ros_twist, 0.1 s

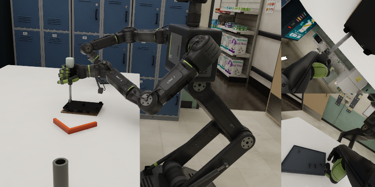R 393 -413 41, -8 -16 -98, -99 16 5, 0, tips 18 36 106, 19 58 108, 6 44 74, -10 40 66, -22 39 60. L 651 20 151, 83 56 -7, -55 82 14, 0, tips 35 -65 102, 20 -38 68, 6 -36 68, -9 -31 65, -21 -29 64. Base. Camera 552 1269 507, -22 -92 -31, -98 21 7

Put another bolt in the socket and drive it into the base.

right_twist: {linear: {x: 0.000, y: 0.000, z: 0.000}, angular: {x: 0.00, y: 0.00, z: 0.00}}
right_gripper: {position: 0.000}
right_thumb: {thumb_x: 0.000, thumb_y: 0.000, thumb_z: 0.000}
right_index: {index_x: 0.000, index_y: 0.000, index_z: 0.000}
right_middle: {middle_x: 0.000, middle_y: 0.000, middle_z: 0.000}
right_ring: {ring_x: 0.000, ring_y: 0.000, ring_z: 0.000}
right_little: {little_x: 0.000, little_y: 0.000, little_z: 0.000}
left_twist: {linear: {x: 0.001, y: -0.003, z: 0.020}, angular: {x: 0.00, y: 0.00, z: 0.00}}
left_gripper: {position: 0.000}
left_thumb: {thumb_x: 0.000, thumb_y: 0.000, thumb_z: 0.000}
left_index: {index_x: 0.000, index_y: 0.000, index_z: 0.000}
left_middle: {middle_x: 0.000, middle_y: 0.000, middle_z: 0.000}
left_ring: {ring_x: 0.000, ring_y: 0.000, ring_z: 0.000}
left_little: {little_x: 0.000, little_y: 0.000, little_z: 0.000}
cmd_vel: {linear: {x: 0.000, y: 0.000}, angular: {z: 0.00}}
